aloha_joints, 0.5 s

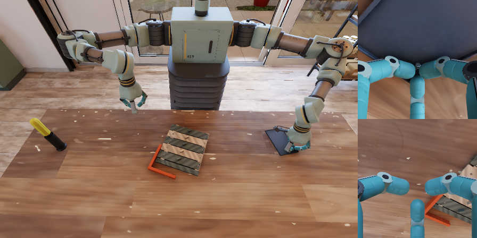R joints 101 64 -94 129 -119 112 136, 370 -290 174, 0 0 -100, 30 95 0, 22, tips 0 -19 133, 16 9 132, -16 9 132. L joints 99 64 -127 101 -128 75 -153, 462 467 5, 10 22 -97, -99 -6 -12, 7, tips 0 11 133, 10 -6 133, -10 -6 133. Torso joints 300. Base. Camera 890 -72 748, -63 -3 -78, -3 100 -1
[1.721, 1.118, -2.218, 1.766, -2.242, 1.316, -2.671, 0.05, 0.000, 0.011, 0.133, 0.010, -0.006, 0.133, -0.010, -0.006, 0.133, 1.767, 1.115, -1.636, 2.260, -2.070, 1.952, 2.380, 0.15, 0.000, -0.019, 0.133, 0.016, 0.009, 0.132, -0.016, 0.009, 0.132, 0.300, 0.000, 0.000, 0.000]

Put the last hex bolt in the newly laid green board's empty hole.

[1.759, 1.127, -2.220, 1.785, -2.238, 1.353, -2.692, 0.00, 0.000, 0.006, 0.131, 0.005, -0.002, 0.131, -0.004, -0.002, 0.131, 1.767, 1.115, -1.637, 2.261, -2.071, 1.952, 2.380, 0.15, 0.000, -0.019, 0.133, 0.016, 0.009, 0.132, -0.016, 0.009, 0.132, 0.300, 0.000, 0.000, 0.000]
